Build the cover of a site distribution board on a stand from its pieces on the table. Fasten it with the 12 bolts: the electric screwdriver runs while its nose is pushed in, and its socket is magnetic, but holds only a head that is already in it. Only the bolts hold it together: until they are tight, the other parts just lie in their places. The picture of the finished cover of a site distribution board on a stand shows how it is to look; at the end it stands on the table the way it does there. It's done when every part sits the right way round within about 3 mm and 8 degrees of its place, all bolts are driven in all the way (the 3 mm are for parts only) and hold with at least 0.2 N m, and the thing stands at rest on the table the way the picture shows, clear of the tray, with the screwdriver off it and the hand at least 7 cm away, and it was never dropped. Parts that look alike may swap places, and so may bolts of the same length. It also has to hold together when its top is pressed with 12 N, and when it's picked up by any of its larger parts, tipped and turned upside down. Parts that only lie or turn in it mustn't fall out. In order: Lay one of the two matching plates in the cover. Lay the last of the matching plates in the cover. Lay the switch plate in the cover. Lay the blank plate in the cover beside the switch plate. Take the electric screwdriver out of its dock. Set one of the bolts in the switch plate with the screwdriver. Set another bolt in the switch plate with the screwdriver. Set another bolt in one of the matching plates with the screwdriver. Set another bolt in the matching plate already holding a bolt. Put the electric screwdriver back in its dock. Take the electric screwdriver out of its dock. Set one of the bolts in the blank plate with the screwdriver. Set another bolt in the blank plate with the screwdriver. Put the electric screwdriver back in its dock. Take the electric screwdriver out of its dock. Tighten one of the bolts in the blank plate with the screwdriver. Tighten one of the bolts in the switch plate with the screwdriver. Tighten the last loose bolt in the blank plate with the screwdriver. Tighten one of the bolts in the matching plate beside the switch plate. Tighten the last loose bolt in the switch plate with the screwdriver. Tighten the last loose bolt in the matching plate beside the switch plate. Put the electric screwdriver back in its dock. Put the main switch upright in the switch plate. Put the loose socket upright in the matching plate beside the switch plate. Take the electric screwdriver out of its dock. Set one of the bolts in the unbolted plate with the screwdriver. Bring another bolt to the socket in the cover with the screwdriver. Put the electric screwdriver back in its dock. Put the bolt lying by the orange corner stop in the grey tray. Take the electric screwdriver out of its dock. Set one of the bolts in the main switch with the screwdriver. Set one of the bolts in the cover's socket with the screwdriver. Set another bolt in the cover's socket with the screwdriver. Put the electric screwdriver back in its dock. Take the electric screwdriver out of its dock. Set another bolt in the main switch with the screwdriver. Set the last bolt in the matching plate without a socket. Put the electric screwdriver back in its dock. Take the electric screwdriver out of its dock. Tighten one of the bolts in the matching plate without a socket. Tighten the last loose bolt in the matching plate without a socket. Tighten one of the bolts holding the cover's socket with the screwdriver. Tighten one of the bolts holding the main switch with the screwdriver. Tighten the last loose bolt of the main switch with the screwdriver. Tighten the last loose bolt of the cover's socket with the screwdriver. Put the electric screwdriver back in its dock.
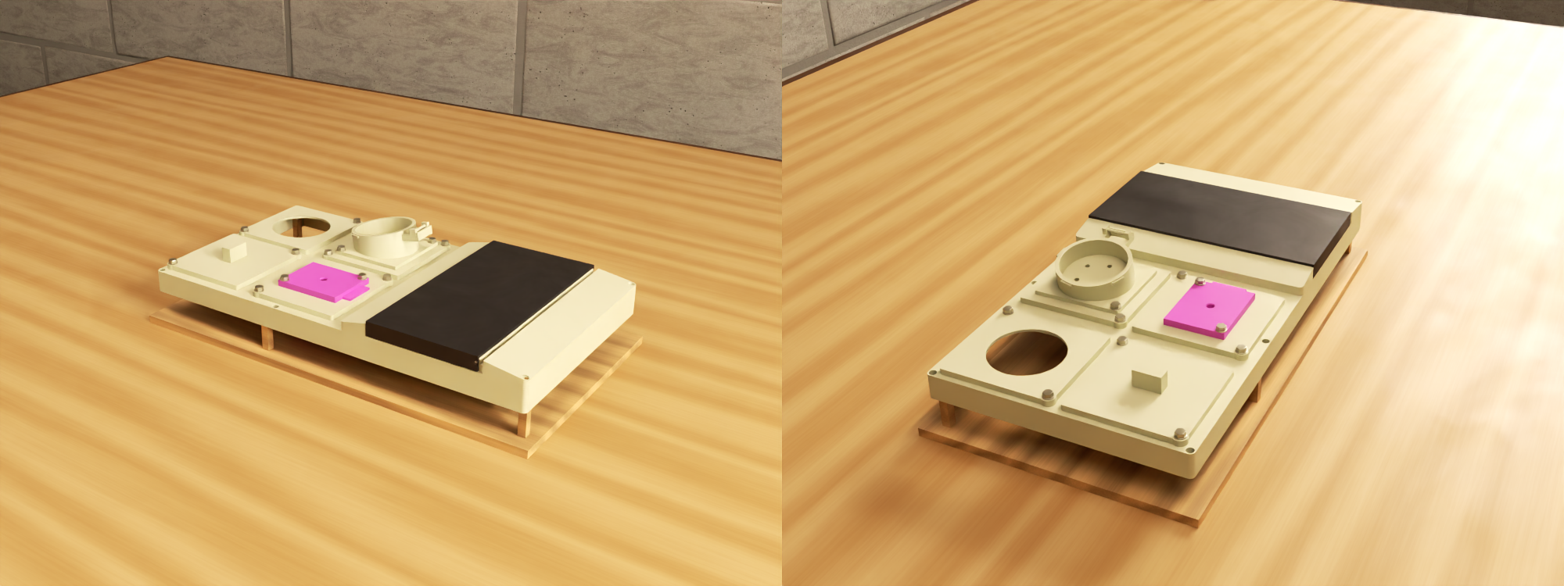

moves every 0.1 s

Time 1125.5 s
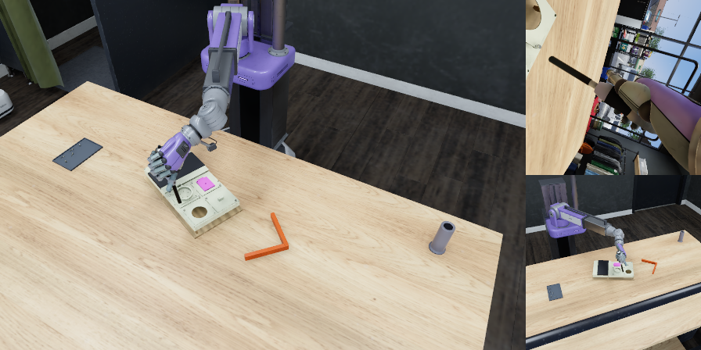C545 R422705459410543502499501400000t565595579i521545588m505536582r489535579l472540574e466681512

R497487498508502510500
R486490502506504507500
R476492508505506505500
R465493513503508503500
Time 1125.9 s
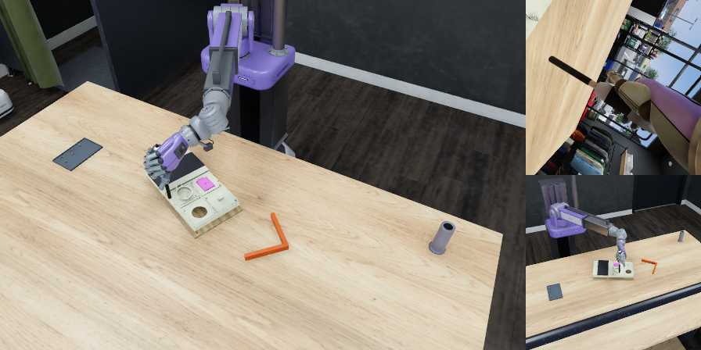C545 R417701460406531511493511401000t565595579i521545588m505536582r489535579l472540574e465680507

R457494518501510501500
R454497521500510500500
R454499523500510499500
R454500523500510499500
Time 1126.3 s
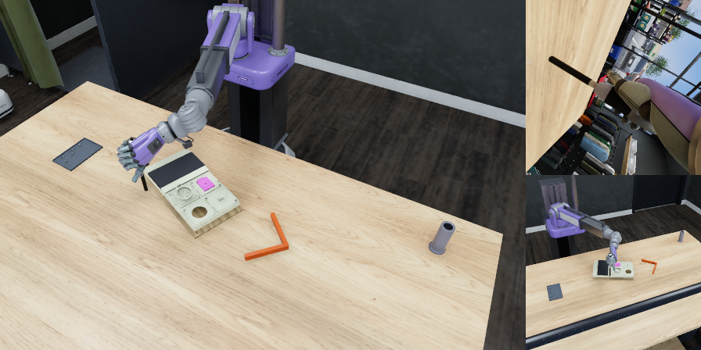C545 R398700468408530524478512403000t565595579i521545588m505536582r489535579l472540574e451679508

R455500524500511500500
R456501526500511500500
R457501528500510500500
R458501530500510499500
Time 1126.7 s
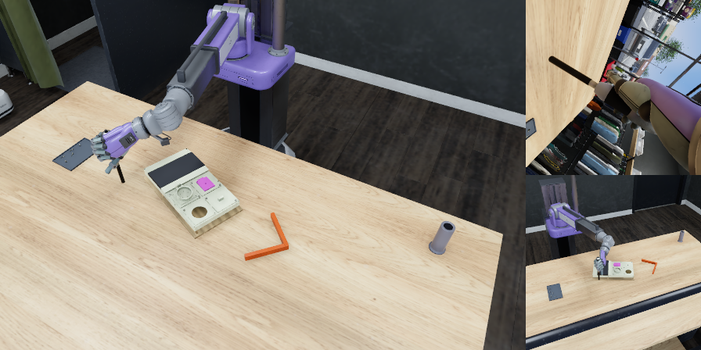C545 R379701479413530538464512408000t565595579i521545588m505536582r489535579l472540574e437680511

R459502530500511499500
R459503530500511500500
R460503531500510500500
R461503532500510500500
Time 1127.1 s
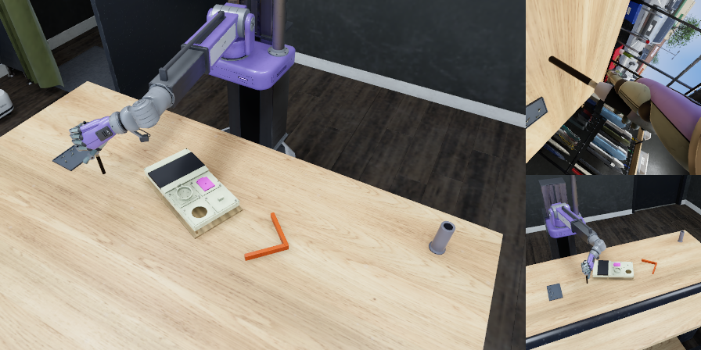C545 R362703492420530551450513414000t565595579i521545588m505536582r489535579l472540574e422682515

R461503533500511500500
R462505535499511500500
R464507536499510500500
R466508537500510500500
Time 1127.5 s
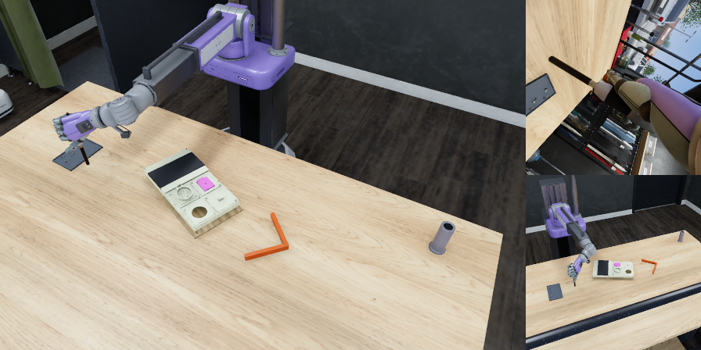C545 R346706507429530563437512423000t565595579i521545588m505536582r489535579l472540574e408684521

R468508536500510500500
R468510536500510500500
R469511534500509500500
R472511530500507500500
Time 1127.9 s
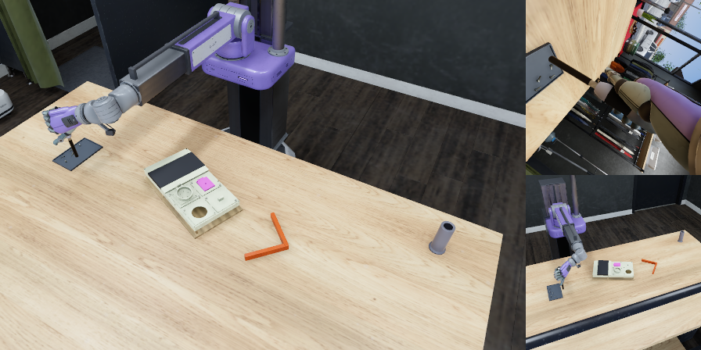C545 R332710523438529573427512433000t565595579i521545588m505536582r489535579l472540574e395689528

R477511525499505500500
R482512519499504500500
R487511512
R493507506
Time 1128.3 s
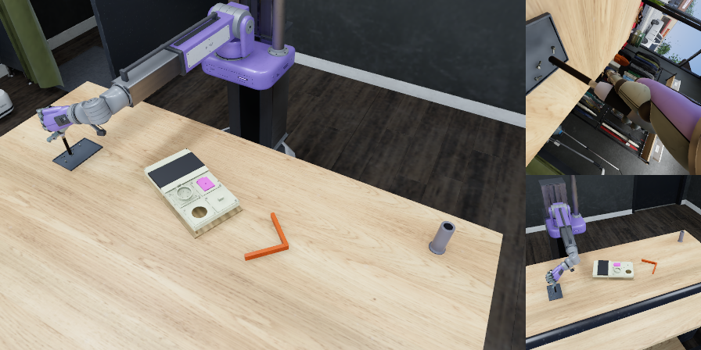C545 R324716531443529577423512438000t565595579i521545588m505536582r489535579l472540574e387693532

R498504502
hold
hold
hold
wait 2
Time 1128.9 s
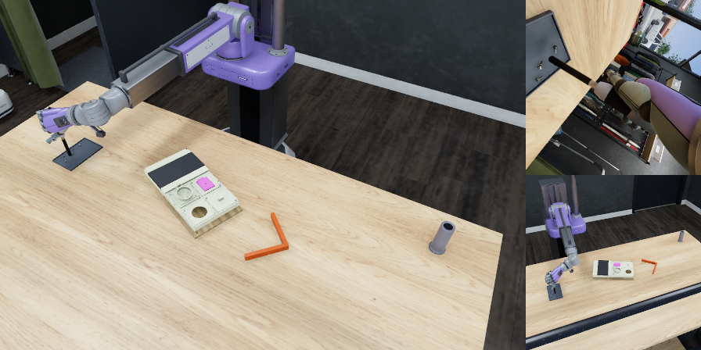C545 R323717531443529576423512437000t565595579i521545588m505536582r489535579l472540574e387695533

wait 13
R500499502
R500500505
R499501508
R499502511
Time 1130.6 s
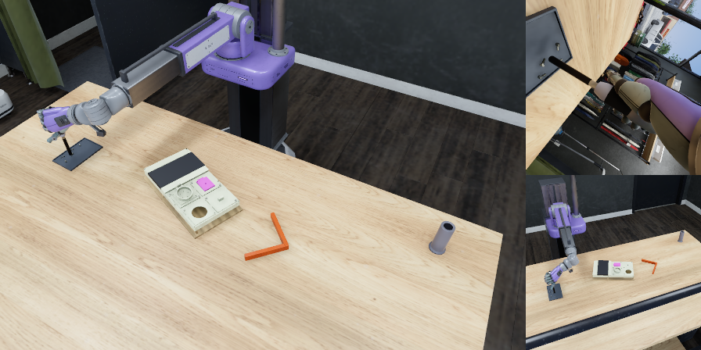C545 R323718533443529576423512437000t565595579i521545588m505536582r489535579l472540574e387695534

R499503513
R499502511
R498501508
R499501504
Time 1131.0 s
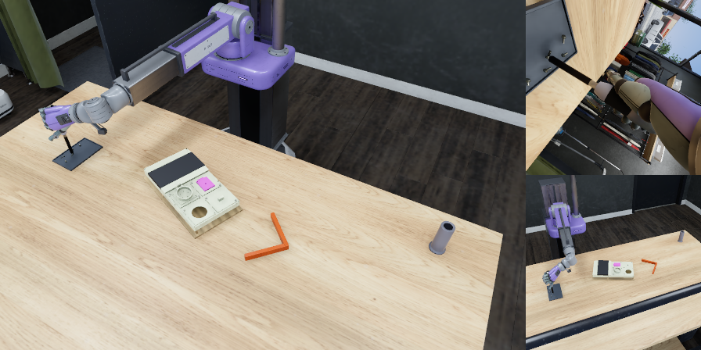C545 R322719537443529576423512437000t565595579i521545588m505536582r489535579l472540574e386696538

R500501502
R500501501
R500500501
hold
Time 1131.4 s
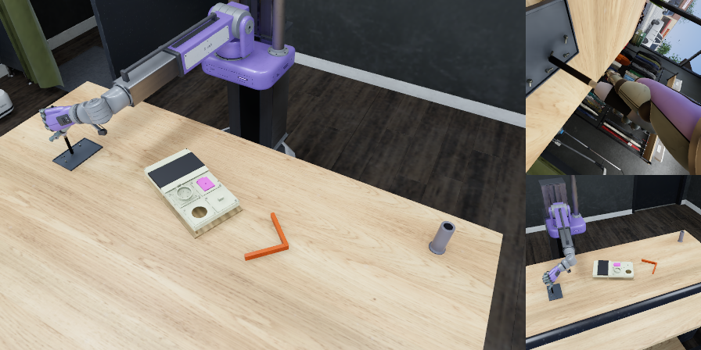C545 R322720537443529576423512437000t565595579i521545588m505536582r489535579l472540574e386697538

R501499501
hold
hold
hold
hold
hold
R500499501
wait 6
R501499498
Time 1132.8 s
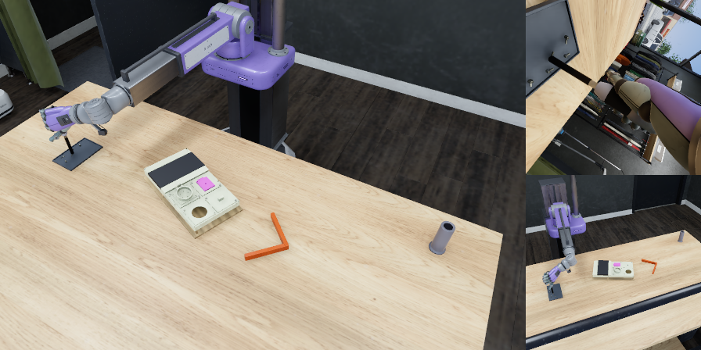C545 R322720537443530576423512437000t565595579i521545588m505536582r489535579l472540574e386697538

R503499493499501500500
R505499489
R506499487500501500500
R506499487500502500500
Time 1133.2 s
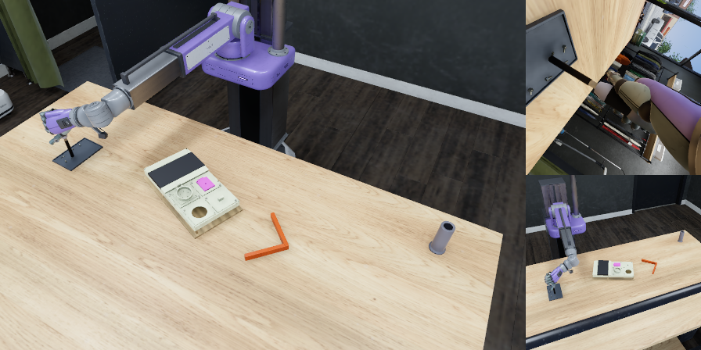C545 R324720533443530577422512438000t565595579i521545588m505536582r489535579l472540574e387697534

R506499488
R506499487500501500500
R505499487500501500500
R505500487500502500500
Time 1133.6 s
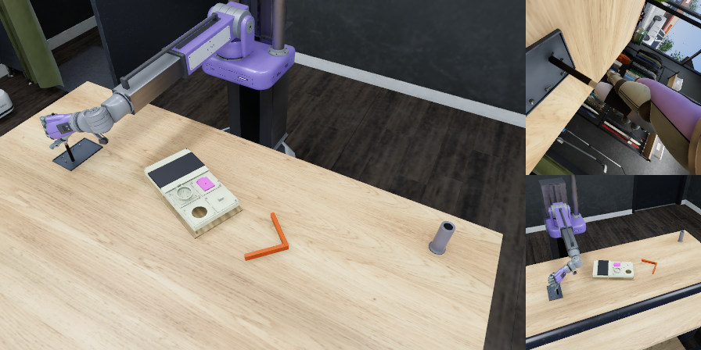C545 R327720527445529578421512440000t565595579i521545588m505536582r489535579l472540574e388698527

R506500486
R506500488
R504499491
R501499495r500499496
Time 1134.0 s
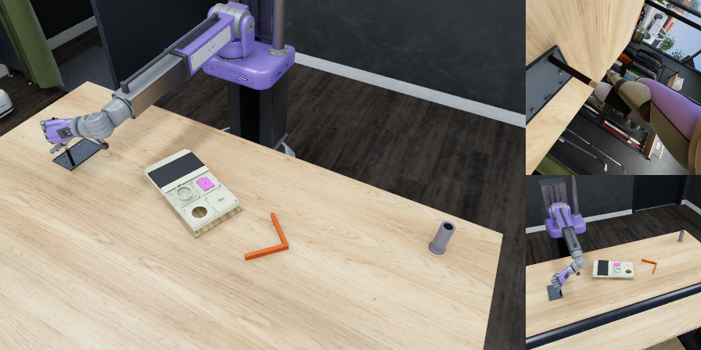C545 R329720522446529579420512441000t565595579i521545588m505536582r489535579l472540574e390698522

R500499496
R501499497
R500499498
R500499498
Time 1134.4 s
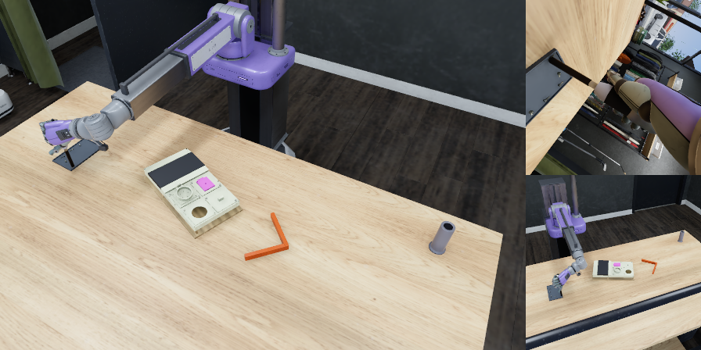C545 R329720521446529579420512441000t565595579i521545588m505536583r489534578l472540574e390698520

R500498498
R501497500
R501496501
R500495501
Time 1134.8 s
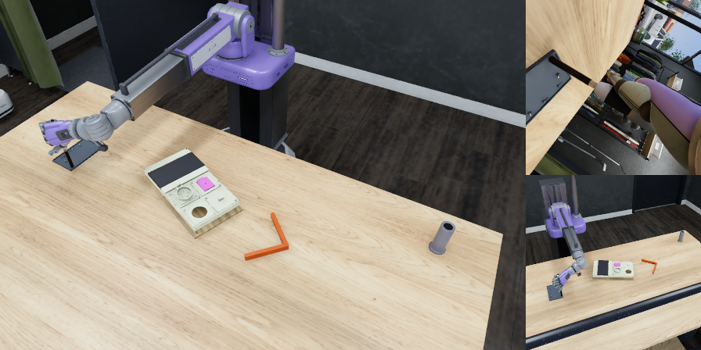C545 R329720520446529579420512441000t565595579i521545588m505536583r489534578l472540574e390697520

R500494501
R500494502498501499500
R500496505496502499500
R499499510493504498500
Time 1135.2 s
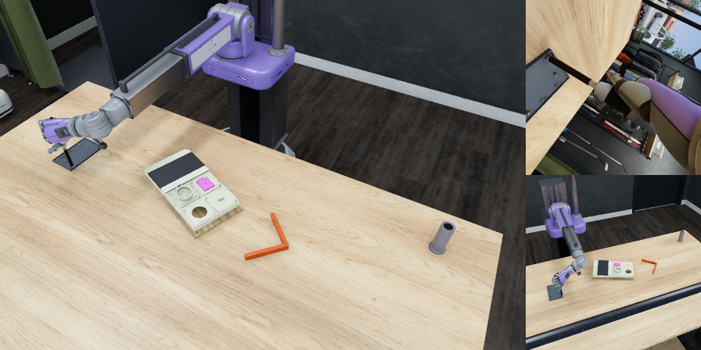C545 R329718520447531579419511442000t565595579i521545588m505536583r489534578l472540574e389695520

R499501516489507497500
R499502520486508496500
R500504522485509496500
R501505521485509496500
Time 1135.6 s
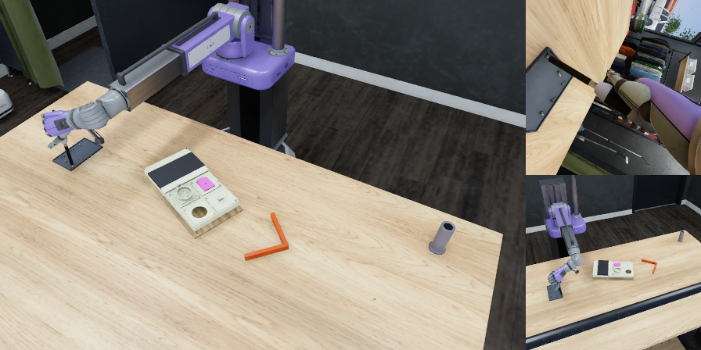C545 R329721528458547577414505450000t565595579i521545588m505536583r489534578l472540574e387692527

R501506520485509496500
R501507519485509496500
R502508519485509496500
R503509518485509496500
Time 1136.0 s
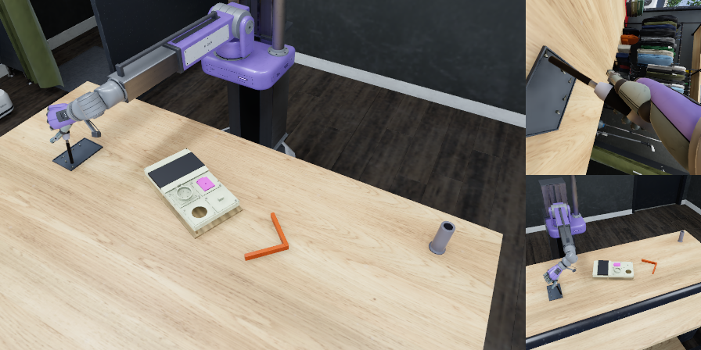C545 R330725536471565570408500461000t565595579i521545588m505536583r489534578l472540574e384689535

R505511516485509496500
R505513516485509496500
R505513516485509496500
R505513514485509496500
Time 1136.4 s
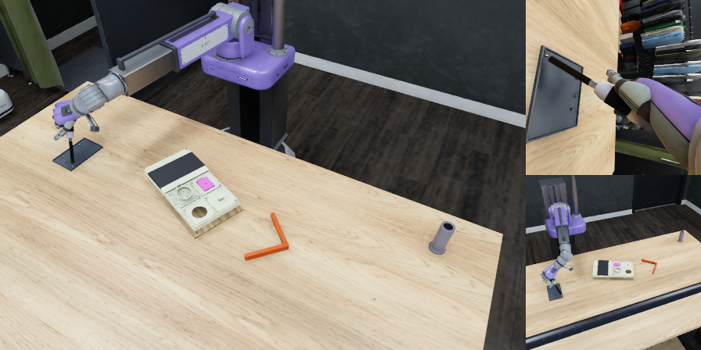C545 R333731542483580557403498474000t565595579i521545588m505536583r489534578l472540574e383690544

R506514513484509496500
R506515512484509496500
R507516511485509496500
R508517511486508496500
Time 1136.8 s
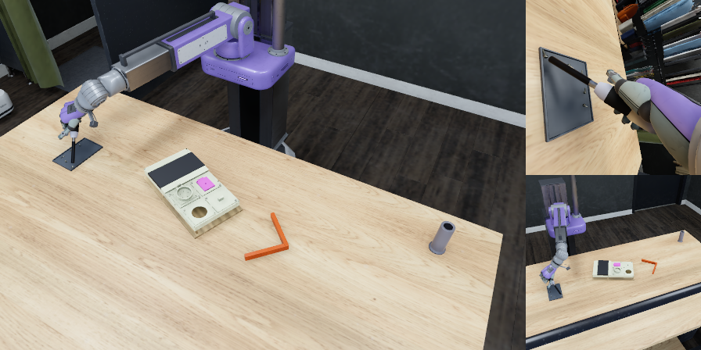C545 R336739546494592539401499488000t565595579i521545588m505536583r489534578l472540574e382692553

R509517510485508496500
R508514507487507496500
R505511505491506497500
R503507504494504499500
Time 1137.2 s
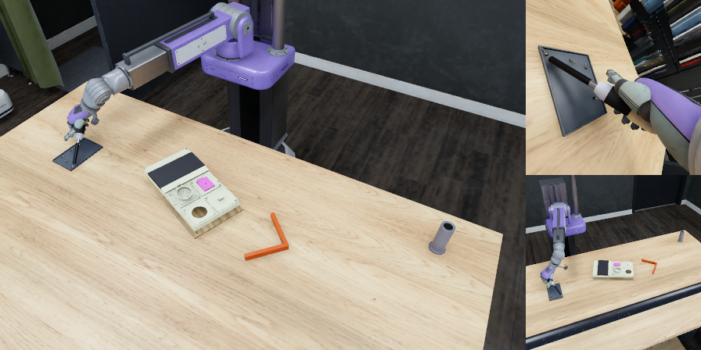C545 R339746548503597523400503498000t565595579i521545588m505536583r489534578l472540574e382695561

hold
hold
hold
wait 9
R500499500
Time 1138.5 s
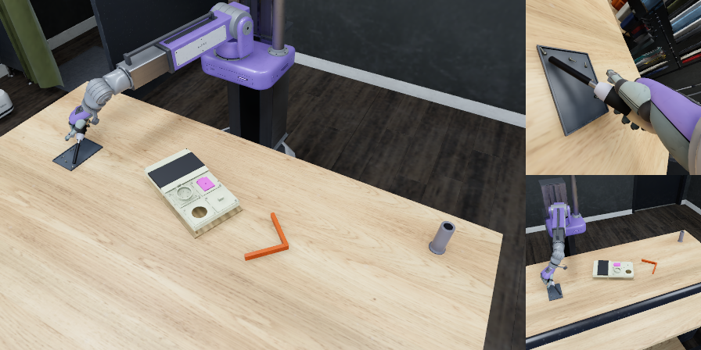C545 R339747549503598520400503499000t565595579i521545588m505536583r489534578l472540574e383696562

R500500499500499500500
R500501497499499500500
R500501497
R500501497
